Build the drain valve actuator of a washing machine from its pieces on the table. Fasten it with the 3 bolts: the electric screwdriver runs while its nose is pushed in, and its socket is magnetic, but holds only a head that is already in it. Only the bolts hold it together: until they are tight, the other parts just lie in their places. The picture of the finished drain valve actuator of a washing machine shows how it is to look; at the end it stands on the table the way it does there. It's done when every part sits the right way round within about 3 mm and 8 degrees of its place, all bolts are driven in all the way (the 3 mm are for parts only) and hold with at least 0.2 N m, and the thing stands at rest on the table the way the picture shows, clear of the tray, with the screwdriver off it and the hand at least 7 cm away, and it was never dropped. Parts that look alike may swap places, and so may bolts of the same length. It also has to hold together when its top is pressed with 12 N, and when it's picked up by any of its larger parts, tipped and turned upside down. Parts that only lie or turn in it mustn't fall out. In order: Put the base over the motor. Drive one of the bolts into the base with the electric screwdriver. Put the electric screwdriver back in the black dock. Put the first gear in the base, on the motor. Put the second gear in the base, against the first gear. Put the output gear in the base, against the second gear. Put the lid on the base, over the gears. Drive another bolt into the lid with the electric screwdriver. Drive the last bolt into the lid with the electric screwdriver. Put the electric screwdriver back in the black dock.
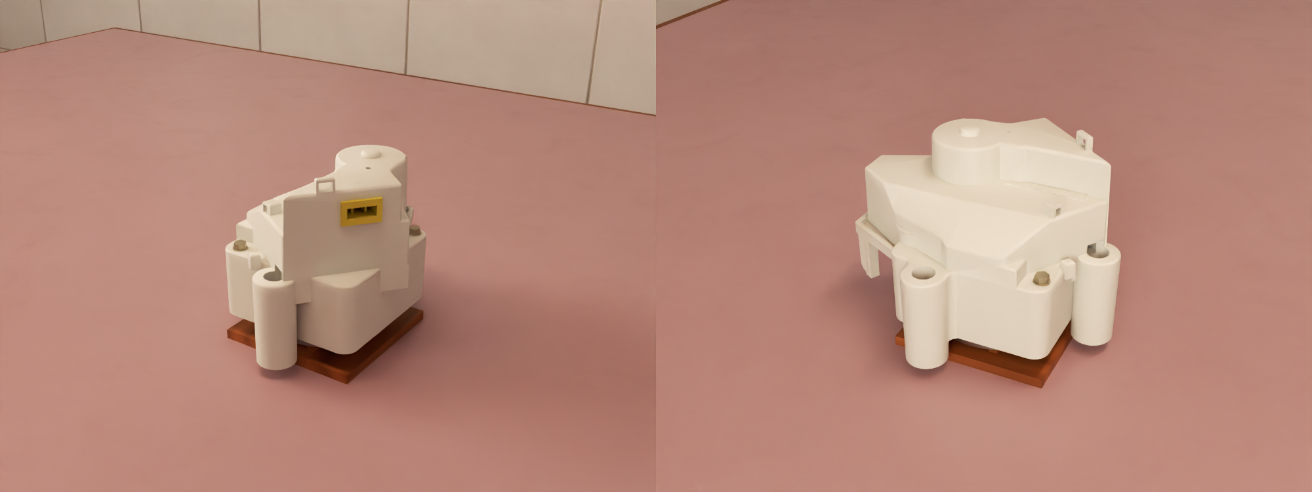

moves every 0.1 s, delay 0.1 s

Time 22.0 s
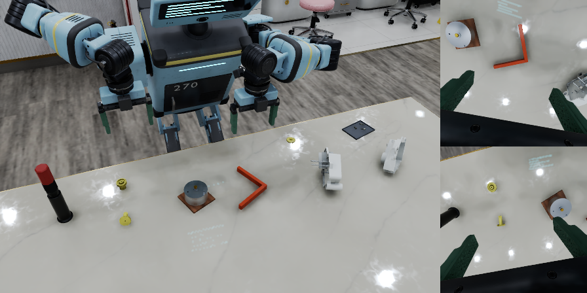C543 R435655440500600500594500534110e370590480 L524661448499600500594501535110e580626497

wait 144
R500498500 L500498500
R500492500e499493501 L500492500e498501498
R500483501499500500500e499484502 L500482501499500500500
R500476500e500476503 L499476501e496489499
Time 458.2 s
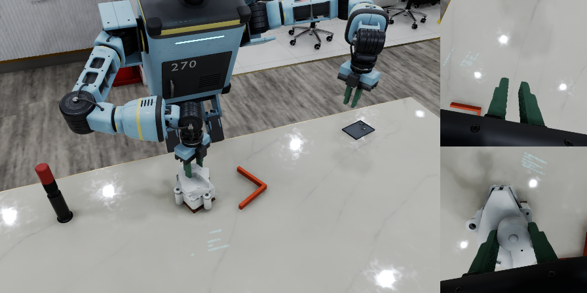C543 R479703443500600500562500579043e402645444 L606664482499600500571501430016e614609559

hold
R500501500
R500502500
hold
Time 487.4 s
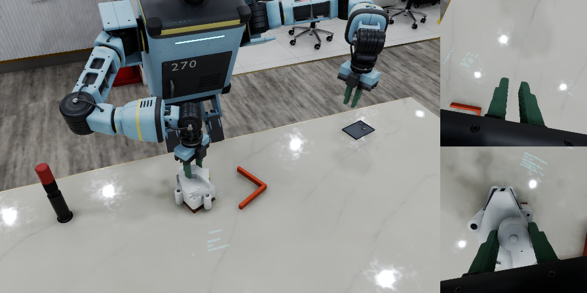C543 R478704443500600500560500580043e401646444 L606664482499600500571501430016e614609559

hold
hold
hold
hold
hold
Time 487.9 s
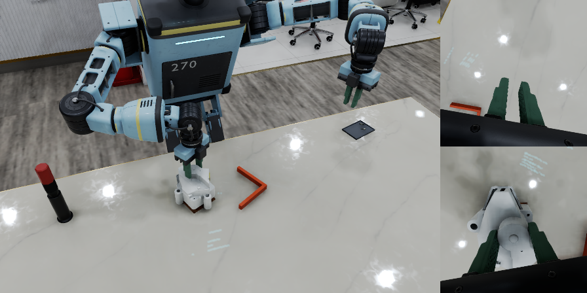C543 R478704443500600500560500580043e401646444 L606664482499600500571501430016e614609559

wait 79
R500500500500500500515
hold
hold
hold
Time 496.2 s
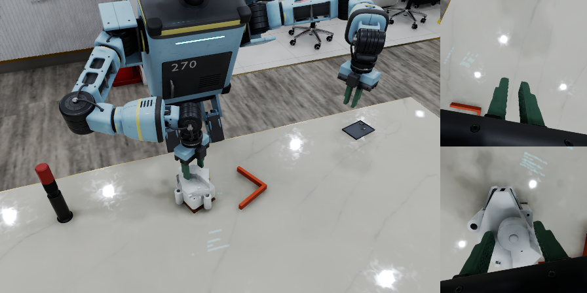C543 R478704443500600500560500580058e401646444 L606664482499600500571501430016e614609559

R500499500
R500496500
R500491499
R500482499
R500477500
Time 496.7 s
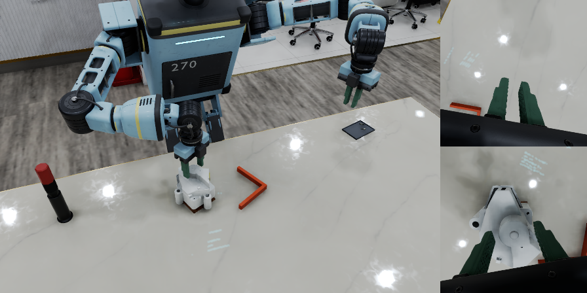C543 R478701443500600500560500580058e401645444 L606664482499600500571501430016e614609559

R499478500
R499484499
R500492499
hold
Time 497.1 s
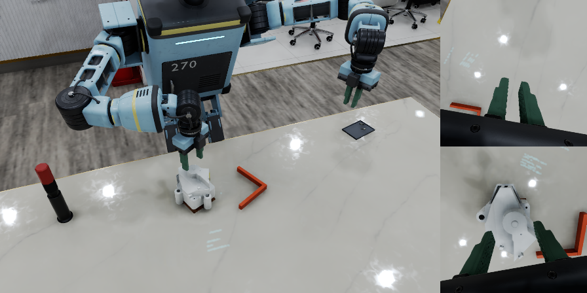C543 R478692442500600500560500580058e401641443 L606664482499600500571501430016e614609559

hold
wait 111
R499500500 L501501501500500500508
R495498498 L503504503500503500500
R490496496 L507508507500506501500
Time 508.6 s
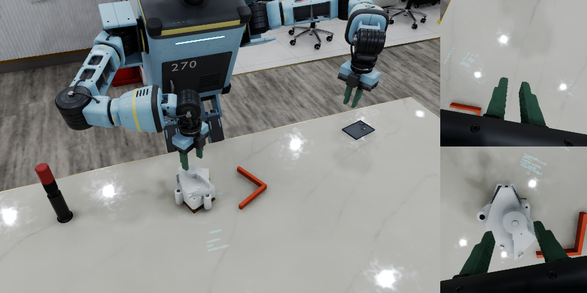C543 R478692442500600500560500580058e401641443 L606664483499600500571501429024e614609560

R482492491 L512514514501511501500
R474488487 L518519520501516501500
R465485484 L524526524501520502500
R459483481 L528531527501523503500
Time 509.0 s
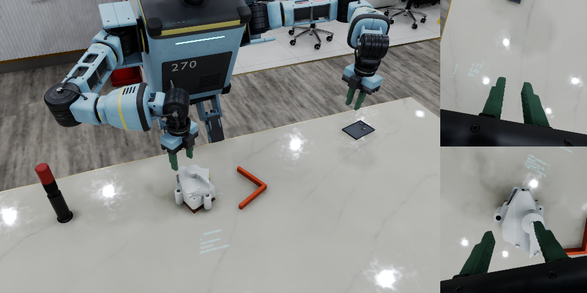C543 R469688438500600500560500580058e394639444 L613671489498600501555502417024e615613565

R457482480 L530532529501525503500
R458481480 L530530530500525503500
R457481480 L529530530500525503500
R456481480e470487516 L528531530500525503500
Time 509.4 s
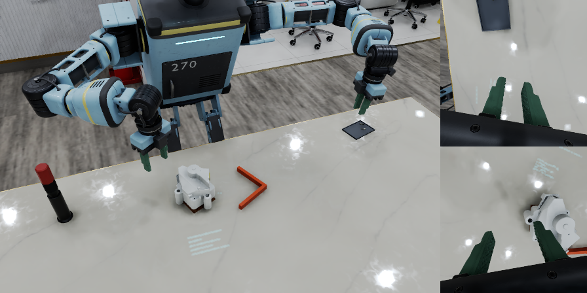C543 R450680429500600500560500580058e378635450 L625685502494600504521505402024e616621575

R457482480 L528530530499525503500
R458481479 L528531531499525503500
R458482481 L529531530499525503500
R459481482 L529529528499524503500
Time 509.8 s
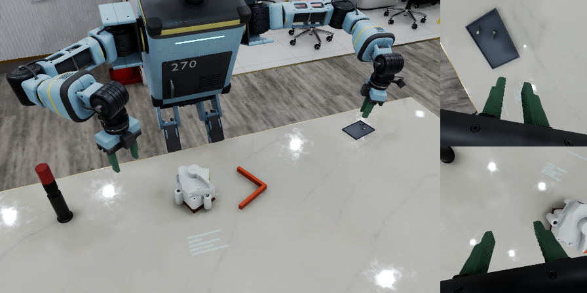C543 R431672420500600500560500580058e366630456 L638699516491599506483504401024e615626582

R464483485 L525526524499522503500
R470486487 L520522521500519503500
R478490491 L514515515500513502500
R485493494 L509510509499508501500
